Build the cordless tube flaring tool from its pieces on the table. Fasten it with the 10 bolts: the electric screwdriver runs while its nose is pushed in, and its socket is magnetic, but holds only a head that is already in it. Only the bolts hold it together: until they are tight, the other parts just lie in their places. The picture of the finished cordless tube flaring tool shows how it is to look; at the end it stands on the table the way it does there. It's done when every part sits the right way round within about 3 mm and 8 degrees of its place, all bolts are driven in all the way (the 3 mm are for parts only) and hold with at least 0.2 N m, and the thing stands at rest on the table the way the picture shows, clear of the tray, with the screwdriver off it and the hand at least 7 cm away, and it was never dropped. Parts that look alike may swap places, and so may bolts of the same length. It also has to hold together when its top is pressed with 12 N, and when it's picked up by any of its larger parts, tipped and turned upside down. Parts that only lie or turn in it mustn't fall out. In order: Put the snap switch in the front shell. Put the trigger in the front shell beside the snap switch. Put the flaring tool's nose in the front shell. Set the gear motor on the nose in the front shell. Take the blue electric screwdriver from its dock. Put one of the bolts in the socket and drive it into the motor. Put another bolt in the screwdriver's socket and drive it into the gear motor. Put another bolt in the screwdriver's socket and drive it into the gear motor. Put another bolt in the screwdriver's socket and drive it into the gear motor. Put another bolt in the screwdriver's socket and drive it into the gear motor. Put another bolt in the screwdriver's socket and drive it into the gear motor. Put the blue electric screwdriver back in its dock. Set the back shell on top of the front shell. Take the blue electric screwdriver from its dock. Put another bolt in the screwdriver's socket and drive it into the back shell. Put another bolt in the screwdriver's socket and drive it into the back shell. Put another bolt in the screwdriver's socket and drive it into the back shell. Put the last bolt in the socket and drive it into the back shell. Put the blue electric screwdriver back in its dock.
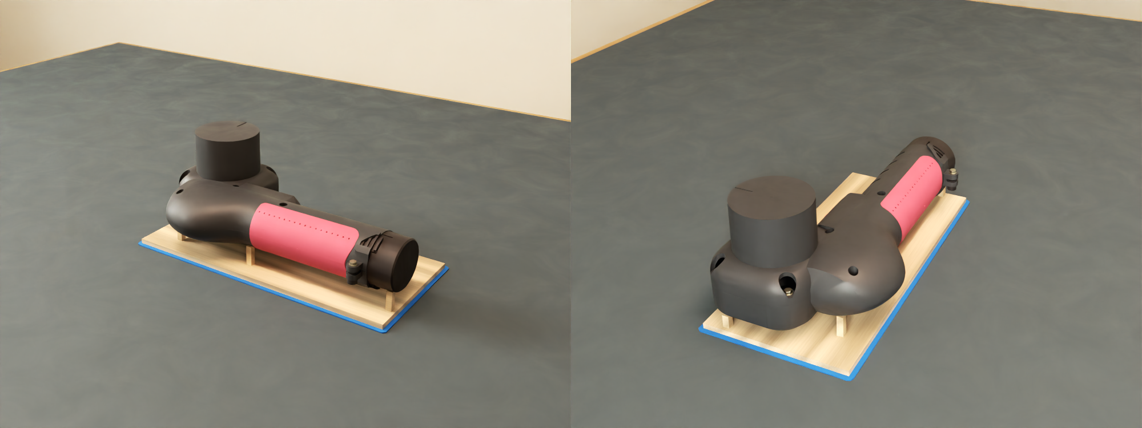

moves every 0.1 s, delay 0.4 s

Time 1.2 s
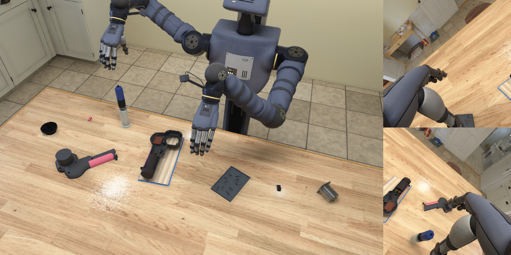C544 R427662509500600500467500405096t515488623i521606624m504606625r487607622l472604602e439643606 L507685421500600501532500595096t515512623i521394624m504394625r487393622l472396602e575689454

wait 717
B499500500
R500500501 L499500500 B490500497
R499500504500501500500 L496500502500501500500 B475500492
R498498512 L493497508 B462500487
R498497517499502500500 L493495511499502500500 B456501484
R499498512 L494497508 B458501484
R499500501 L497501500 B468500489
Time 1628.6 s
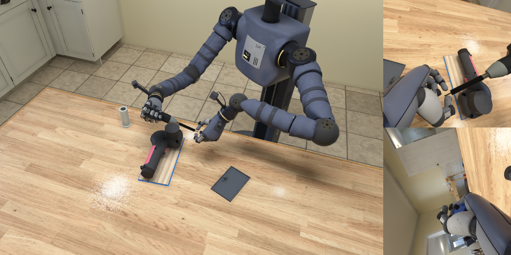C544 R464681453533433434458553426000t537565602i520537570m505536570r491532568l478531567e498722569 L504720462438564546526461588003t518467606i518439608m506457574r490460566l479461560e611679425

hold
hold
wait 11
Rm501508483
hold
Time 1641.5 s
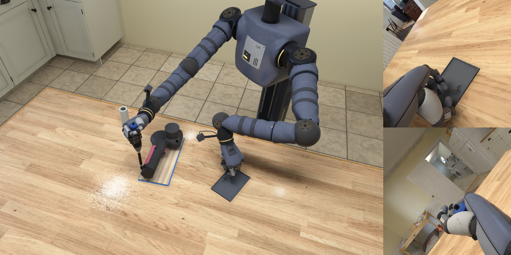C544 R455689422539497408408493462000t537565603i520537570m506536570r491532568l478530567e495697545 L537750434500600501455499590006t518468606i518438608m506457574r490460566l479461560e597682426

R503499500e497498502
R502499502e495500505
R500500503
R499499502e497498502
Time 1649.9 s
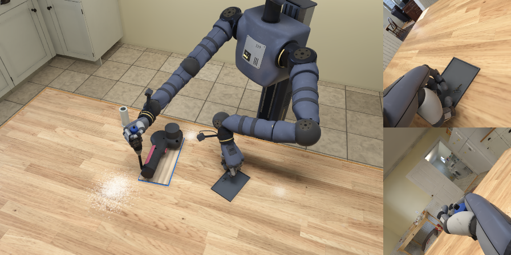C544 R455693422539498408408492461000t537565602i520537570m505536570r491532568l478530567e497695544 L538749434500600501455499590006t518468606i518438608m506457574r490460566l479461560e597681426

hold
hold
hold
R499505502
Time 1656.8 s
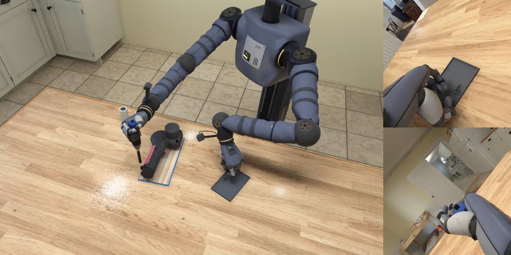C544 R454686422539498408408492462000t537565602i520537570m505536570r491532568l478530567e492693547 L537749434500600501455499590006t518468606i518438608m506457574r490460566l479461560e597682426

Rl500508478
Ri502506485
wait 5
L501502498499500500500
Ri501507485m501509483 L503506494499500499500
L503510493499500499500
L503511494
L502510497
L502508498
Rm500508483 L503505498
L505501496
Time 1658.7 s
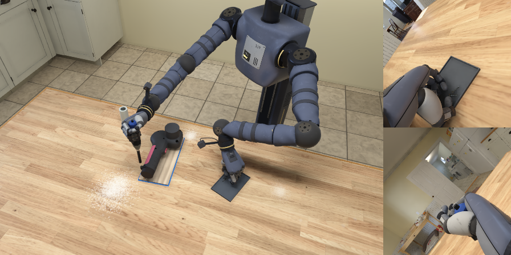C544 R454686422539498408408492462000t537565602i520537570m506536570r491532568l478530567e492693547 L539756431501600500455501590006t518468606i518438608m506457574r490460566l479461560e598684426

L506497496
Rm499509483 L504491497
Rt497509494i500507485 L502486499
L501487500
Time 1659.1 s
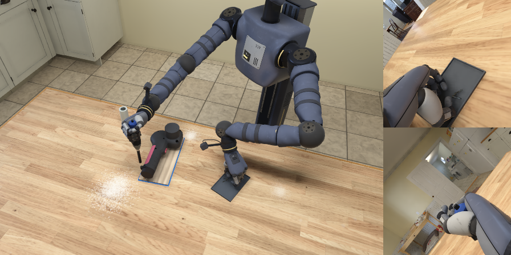C544 R454686422539498408408492462000t538565602i520537570m506536570r491532568l478530567e492693547 L542756428500600500455500590006t518468606i518438608m506457574r490460566l479461560e602683426

L500491501
hold
Rt497509495 L500498500
hold
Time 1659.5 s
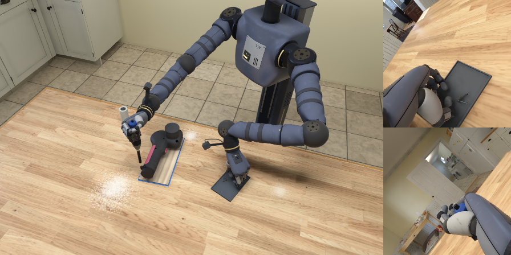C544 R454686422539498408408492462000t538565602i520537570m505536570r491532568l478530567e492693547 L543752427500600500455500590006t518468606i518438608m506457574r490460566l479461560e604681425

hold
Rt496509495i501507485
hold
Rm500509483
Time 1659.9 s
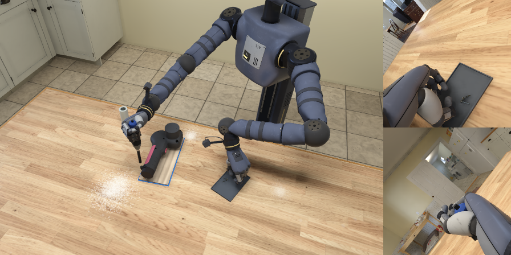C544 R454686422539498408408492462000t537565602i520537570m505536570r491532568l478530567e492693547 L543750427501600500455501590006t518468606i518438608m506457574r490460566l479461560e604681425

hold
hold
hold
hold
Ri502506485
hold
hold
hold
hold
Rt497509494r500510478
Rl500508478
Rm501509483
Rr499510478
Ri501507486
hold
hold
Rm500508483
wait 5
Rm499509483
hold
Ri500506485
hold
hold
hold
hold
Rr498510478
Ri501506485
Rm500509483
Rr499510478
Rt498509495
hold
hold
hold
L500500501500502500500i500499499
L500499501500506500500
L500499500500512500500
Rl501509478 L500499500500519501500
Rm501509483 L499500501500525502500
L499500502500531502500e525489498
Ri501506485 L499499502500534502500
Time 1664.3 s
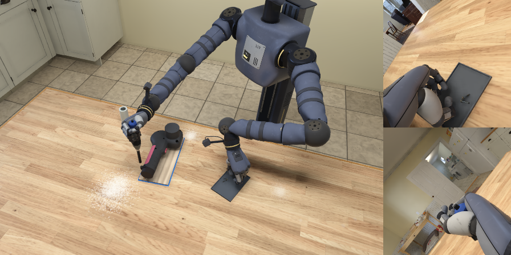C544 R454686422539498408408492462000t537565603i520537570m505536570r491532568l478530567e492693547 L543750427501600500459501591006t518468606i518437607m506457574r490460566l479461560e605680425

Rt497510494r499510478 L498498501501535502500
L498499501501535502500
L499500501501536502500
Rm500508483l500508478 L499500501501536502500
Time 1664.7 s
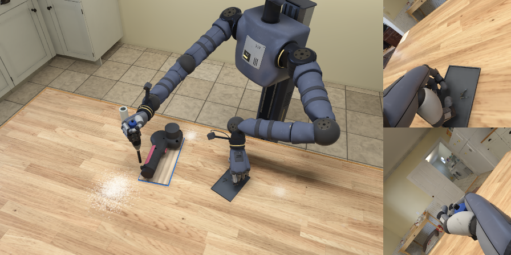C544 R454686422539498408408492462000t537565603i520537570m506536570r491532568l478530567e492693547 L542750427499600500495500600006t518468606i518437607m506457574r490460566l479461560e613677424

Rt496510493 L498499500501536502500
L498500500502535502500e521490506
L498500500502534502500
L498500500502533501500
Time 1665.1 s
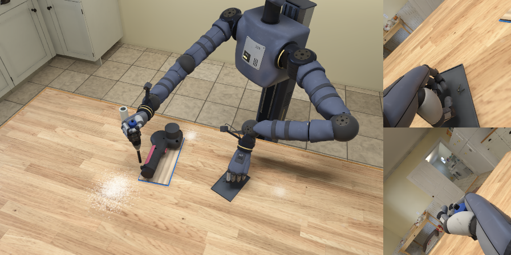C544 R454686422539498408408492462000t538565603i520537570m506536570r491532568l478530567e492693547 L541750427497600502547500588006t518468606i518437607m506457574r490460566l479461560e627674426

L498500500502529501500
Rm499509483 L498499499502526501500
L498500499502525501500
L497499500501525501500e490496496
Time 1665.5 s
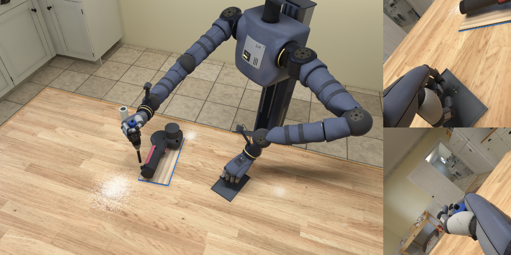C544 R454686422539498408408492462000t537565602i520537570m506536570r491532568l478530567e492693547 L540750427497600505586500551006t518468606i518437607m506457574r490460566l479461560e637670428

Re498498500 L497499501501525500500
Rt497509495 L497500501501528500500
L498500502502533500500
L497499502502536500500
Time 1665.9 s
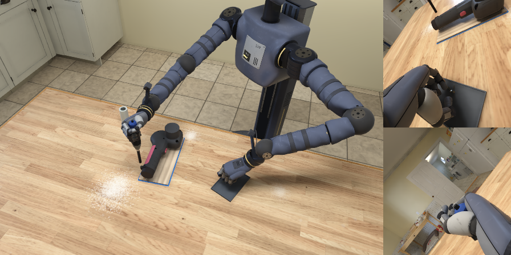C544 R454686422539498408408492462000t537565602i520537570m505536570r491532568l478530567e492693547 L539750427500600509599499512006t518468606i518437607m506457574r490460566l479461560e636669428

L496499502502536499500
Ri502506485 L496499502501536499500e465504495
Rm500509483e499498500 L497499502501536499500
L498499502501536499500
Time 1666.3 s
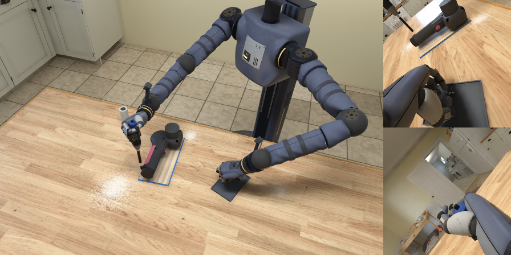C544 R454686422539498408408492462000t537565602i520537570m505536570r491532568l478530567e492693547 L538750427504599510595499469006t518468606i518437607m506457574r490460566l479461560e630670426

L498501503501536498500
Ri501506485 L497501502500536498500e458502502
L497500502500536498500
L497499502499535498500
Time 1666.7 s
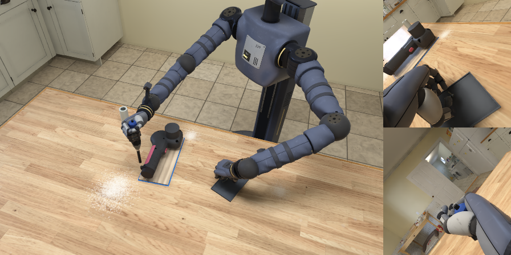C544 R454686422539498408408492462000t537565602i520537570m505536570r491532568l478530567e492693547 L536750428510599508565500424006t518468606i518437607m506457574r490460566l479461560e615672424

Rr500510478 L497499502499535498500
L497499502499536498500e465495508
L497499502499536498500
Rr499510478 L498499502499534498500
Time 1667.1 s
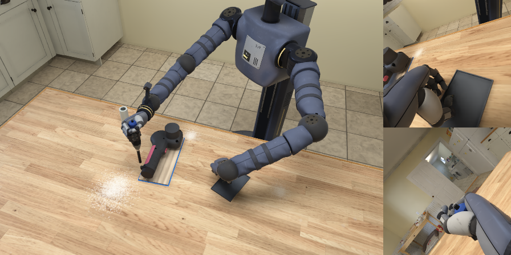C544 R454686422539498408408492462000t537565602i520537570m505536570r491532568l478530567e492693547 L535750429515599502516500401006t518468606i518437607m506457574r490460566l479461560e598674425

L499499502499533498500e479495507
L499499502498529498500
Rl500508478 L499500502499524499500
L499501502500518499500
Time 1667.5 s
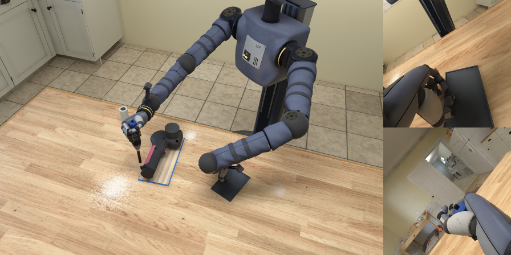C544 R454686422539498408408492462000t537565602i520537570m505536570r491532568l478530567e492693547 L534750429516598493462499408006t518468606i518437607m506457574r490460566l479461560e584674428

L500501501499512499500
L500500500499507500500
hold
Ri500506485 L500500501500500500500
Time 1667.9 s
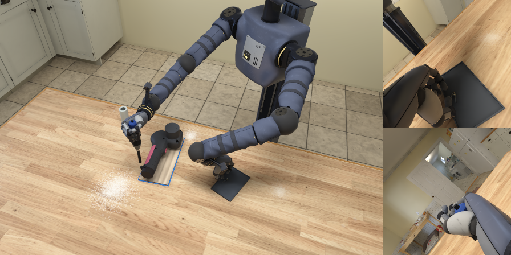C544 R454686422539498408408492462000t537565602i520537570m505536570r491532568l478530567e492693547 L533750430513598485426499433006t518468606i518437607m506457574r490460566l479461560e577672430

Rm501509483 L501500501
hold
Rt497509494
L500499500
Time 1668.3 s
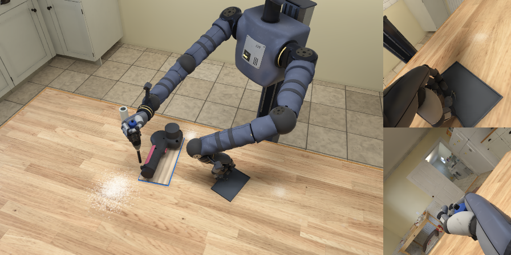C544 R454686422539498408408492462000t537565602i520537570m505536570r491532568l478530567e492693547 L533750430511598483418499443006t518468606i518437607m506457574r490460566l479461560e575672431

Ri501506485
hold
Rm500508483
hold
hold
hold
Rr498510478
hold
Rm499509483
Rr499510478
hold
hold
hold
hold
hold
hold
Rm500509483
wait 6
Rl501509478
hold
Ri502506485
Rm501509483
hold
hold
Rr499510478
Rl500508478
Ri501506485
Rm500508483
hold
hold
hold
Rm499509483
Ri500506484
L501503501
L503508502500499501500
L504512503
L504513502
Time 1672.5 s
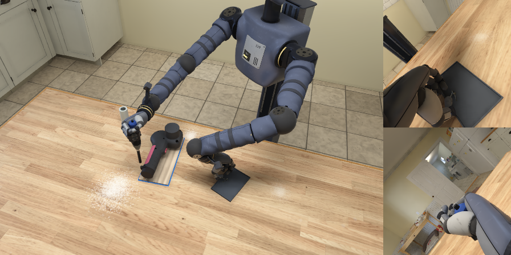C544 R454686422539498408408492462000t537565602i520537570m505536570r491532568l478530567e492693547 L533750430512598483418499442006t518468606i518437607m506457574r490460566l479461560e576672431

L502512502500500501500e499503500
L501509502
Ri501506485 L500505501
hold
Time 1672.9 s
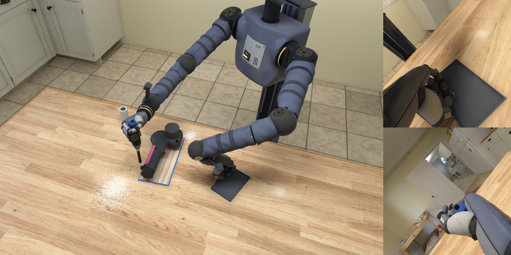C544 R454686422539498408408492462000t537565602i520537570m505536570r491532568l478530567e492693547 L534755431511598483419499442006t518468606i518437607m506457574r490460566l479461560e576674431

Rm500509483l500508478 Lt499501501i499500502
hold
hold
Lt499501501
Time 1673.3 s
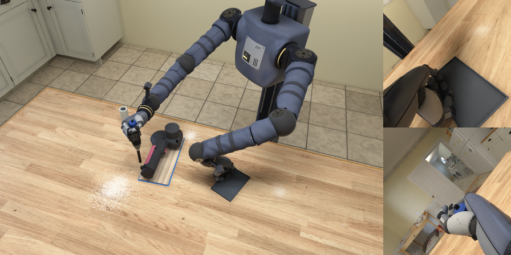C544 R454685422539498408408492462000t537565602i520537570m505536570r491532568l478530567e491693547 L534757431510598483419498442006t518468606i518437607m506457574r490460566l479461560e576675431

Lt499495501i500504501
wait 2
Rr500510478 Lt500498500i501504500
Li501504500
Li500504500
Rr499510478 L501504500t499498501i500504501
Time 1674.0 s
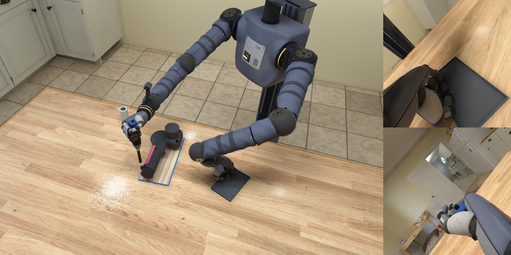C544 R454686422539498408408492462000t537565602i520537570m505536570r491532568l478530567e491693547 L535757431510598483419498442002t518466606i518440607m506457574r490460566l479461560e576675431

Li500503501
Rm501509483 Lt499497501i500503501
hold
L501503500t500502501i500499501
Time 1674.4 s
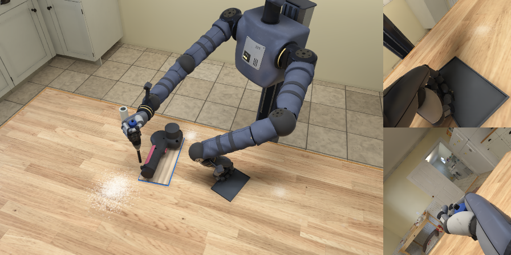C544 R454686422539498408408492462000t537565602i520537570m505536570r491532568l478530567e491693547 L534757431510598483419498442000t518463605i519445607m506457574r490460566l479461560e576675431

L500499500t501497498i501504498m500500499r500500499l500500499
L500495499t501491495i502509495m500500497r500500497l500500497
Ri502506485 L500489499t501487492i502512492l501500497
Rm500509483 L500486500m500500497r500500497
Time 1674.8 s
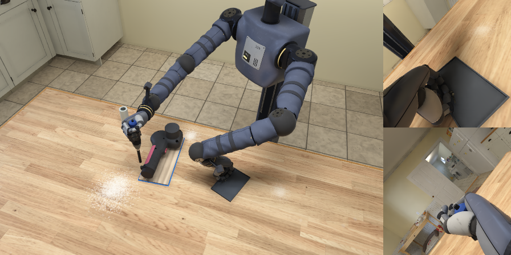C544 R454686422539498408408492462000t537565602i520537570m506536570r491532568l478530567e491693547 L534757431510598483419498442000t518461606i519448607m506457574r490460566l479461560e576675431

L500488501i503512492m500500497r500500497l501499498
L500492500m500500497l500500498
Ri501506485 L500496499m500500497r500500497l500500498
Lm500500497r500500497l500500498
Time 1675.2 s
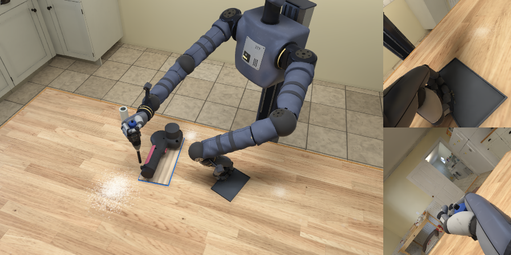C544 R454686422539498408408492462000t537565602i520537570m506536570r491532568l478530567e491693547 L534755431510598483419498442000t518461606i519448607m506457571r490460563l479461557e576674431

Rm499509483 Lm500500497l500499498
L500499501m500500497r499499497l500499498
Ll500499498
Lm500499498
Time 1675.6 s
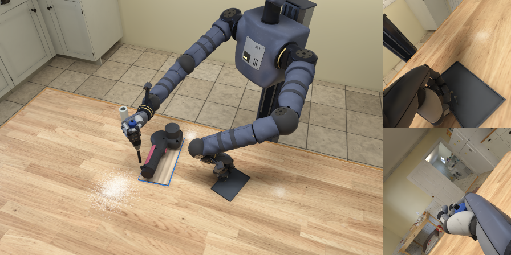C544 R454686422539498408408492462000t537565602i520537570m506536570r491532568l478530567e491693547 L534751431510598483419498442000t518461606i519448607m506457568r491460560l479460555e577672430

Lr500499499l500499499
Lm500499499r500498499l500499499
Lm500499499
Rr498510478
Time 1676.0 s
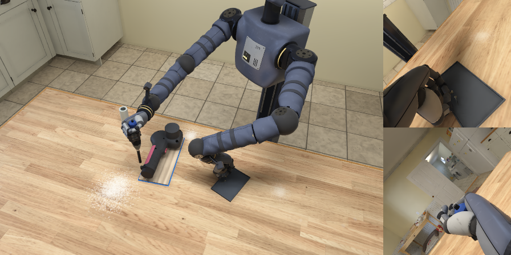C544 R454686422539498408408492462000t537565602i520537570m505536570r491532568l478530567e491693547 L534751431510598483419498442000t518461606i519448607m506457564r490459557l479459552e577672430

hold
Ri500506485
Rr499510478
Rm500509483l501509478
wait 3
Ri501506485
hold
hold
Lt502487493
Rl500508478
hold
Li503513491
hold
Rm501509483
hold
hold
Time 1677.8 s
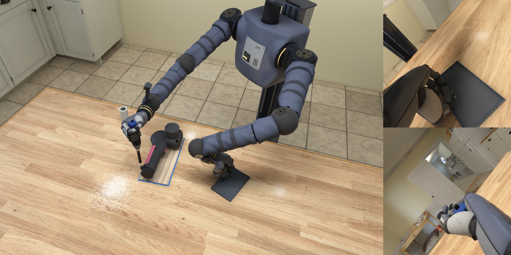C544 R454686422539498408408492462000t537565602i520537570m506536570r491532568l478530567e491693547 L534751431510598483419498442000t518461606i519448608m506455563r490457556l478458551e577672430

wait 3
Rm500509483
R500498501500499499500 L500499502498497500500
R501496502499497497500r500510478 L499497506495494500500
R501493504498495494500i502506485e497494502 L497494511491489501500
R502490506497492492500 L494492516487484501500
R504487510496490489500r499510478 L493490521484479501500
R505485513496488485500e486494513 L492488524482474502500
R502483515498488481500m499509483 L491487524482471503500e497487501
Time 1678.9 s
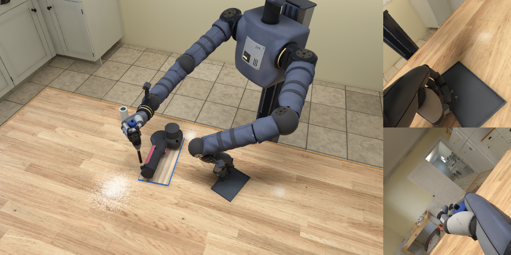C544 R455685422541495409409495459000t537565602i520537570m506536570r491532568l478530567e491693547 L534751432511597478423495436000t518461606i519448608m506455563r490457556l478458551e577671430

R499484517501489479500e482489517 L491489524483470504500
R495486519505492477500i501507485 L491490524485468505500e499489500
R489491520508496476500e476486528 L492491522486467506500
R485488522508501477500 L491490519488467507500e503488499
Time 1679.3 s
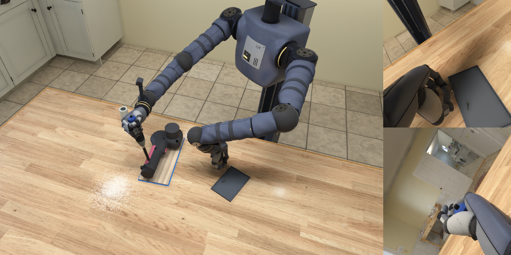C544 R456680426551482416415507447000t537565602i520537570m506536570r491532568l478530567e488691550 L531747439518591462444478420000t518461606i519448608m506455563r490457556l478458551e576668430

R484495521510505478500e477475530 L492492517491467507500
R484492519508507481500 L489490515493466508500e506489498
R486499517507508484500 L490492515494465507500
R487495514505508487500 L489490513496465507500
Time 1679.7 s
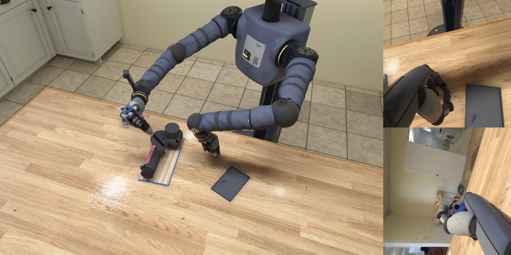C544 R453673436549466420431542440000t537565602i520537570m505536570r491532568l478530567e477683564 L527742450535581454494453412000t518461606i519448608m506455563r490457556l478458551e576663430

R489501511505507489500i501506485m500508483 L493492513498466507500
R492497507504505492500 L492489512499466508500e515490496
R496498506503503495500 L492489510500465508500
R498499504502502497500 L493490508502465507500
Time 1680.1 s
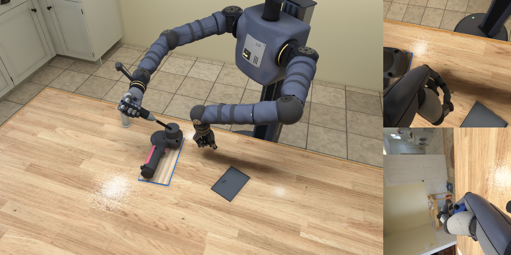C544 R446671443533464413439563451000t537565602i520537570m505536570r491532568l478529565e471672572 L523737456546581464537446425000t518461606i519448608m506455563r490457556l478458551e578659430

R499497502 L492491506503465507500
R501499500501500499500 L493492504504465507500e516494496
Rr498510478 L493492504506466507500
R500499500501500499500 L493493503507466507500
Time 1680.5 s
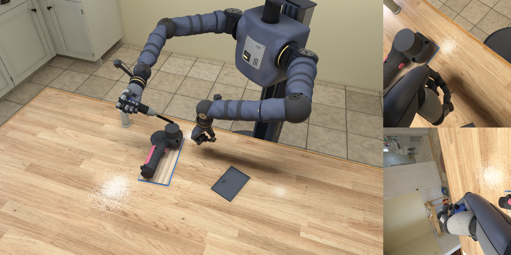C544 R442672446521465409444572460000t537565602i520537570m505536570r491532568l478529565e469662575 L519734462549586489575451456000t518461606i519448608m506455563r490457556l478458551e584656428

Ri500507485 L494494502507466507500
Rr499510478 L494493500508466508500
L495493500509466508500e519500498
L496493499510467508500i503513490
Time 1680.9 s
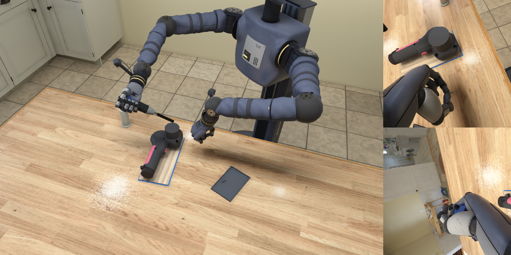C544 R442671447520465408445573460000t537565602i520537570m505536570r491532568l478529565e469660575 L515730465538591518592462498000t518461606i519448608m506455563r490457556l478458551e591654426

L497493497510467509500
L497494495511467509500
R501499500i501506485 L498495495512468509500
Rm501508483 L498495495512469509500
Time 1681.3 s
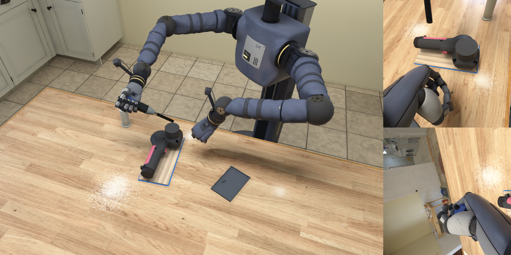C544 R442672447520465408445574461000t537565602i519537570m505536570r491532568l478529565e469660575 L511727466507589545584470546000t518461606i519448608m506455563r490457556l478458551e601655424

L498496496512470509500e509511499
L498496497510474508500
L499496497508479507500
L500498498506484505500
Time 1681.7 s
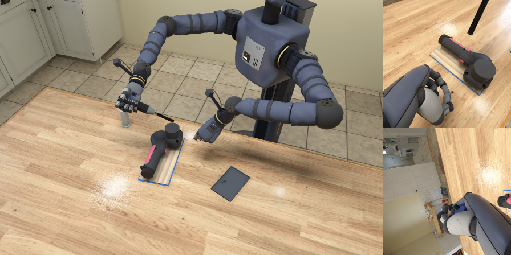C544 R442671447520465408445574461000t537565602i520537570m505536570r491532568l478529565e469660575 L509724464470579554557470576000t518461606i519448608m506455563r490457556l478458551e609661424

L500498499504489504500
Rl501510479 L500499500502494502500
Ri501506485
hold
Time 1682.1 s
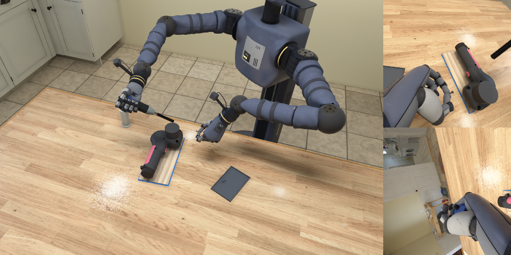C544 R442671447520465408445574460000t537565602i520537570m506536570r491532568l478529565e469660575 L507722463443567548531463588000t518461606i519448608m506455563r490457556l478458551e610665423

Rm500509483
hold
hold
Lt501488493
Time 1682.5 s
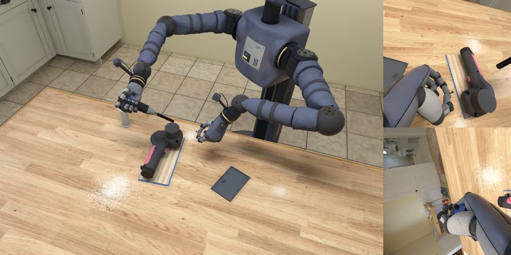C544 R442671447520465408445574461000t537565602i520537570m506536570r491532568l479529565e469660575 L507722462438564545525461589000t518461606i519448608m506455563r490457556l478458551e610665423

hold
hold
hold
hold
hold
Ri502506486m499508483
Rl500510480
hold
hold
hold
hold
Ri501506485
Rm500509483
hold
Rr500510478
hold
hold
Rr499510478
hold
hold
hold
hold
Ri500507486
hold
Rm501508483
hold
hold
Ri501506485
hold
hold
Rl499510480
Rm500509483r498510478
hold
hold
Rl500510480
Ri501506485r499510478
hold
hold
hold
hold
hold
Rm500508483
Rl501510480
hold
hold
hold
hold
Rr499510478
Rl500510480
Rm499509483
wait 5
Rm500509483
hold
hold
Ri502506485
hold
Li503513489
Ri501506485
hold
hold
R501499500m500509483
R505502500502500499500
R511506499503501499500
R519511498504502499500e505475494
R526516497505502499500e509467488
R527519497506503500500
R525519498506503500500
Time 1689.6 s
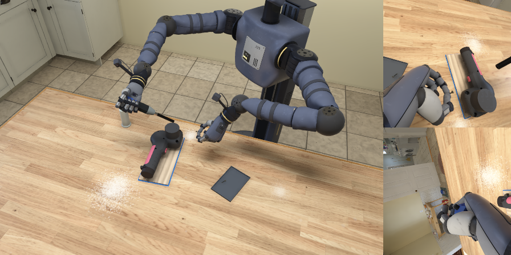C544 R443672447519466408445574462000t537565602i520537570m505536570r491532568l479529565e470658575 L507722462438564546525461589000t518461606i519448608m506455563r490457556l478458551e610665423

R520516500504502499500
R516512501503501499500m501509484
R512507501
R510504500
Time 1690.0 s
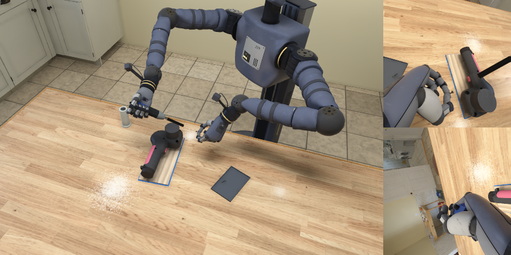C544 R452679445516472406444576467000t537565602i520537570m505536570r491532568l479529565e473647571 L507722462438564545525461589000t518461606i519448608m506455563r490457556l478458551e610665423

R506502500
hold
hold
L500498500
